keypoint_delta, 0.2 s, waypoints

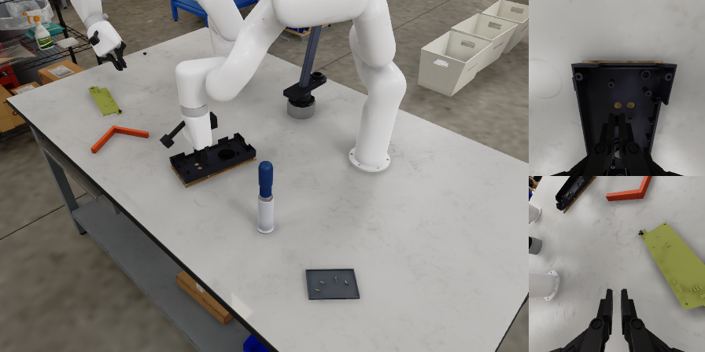R -536 702 1433, 49 72 -49, -86 49 -15, 11. L -187 756 959, 0 100 0, -54 0 84, 5. Camera 818, 0 66 75, 100 0 0

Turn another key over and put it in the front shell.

R507493541485522515482518518 L500505501503500496497500504
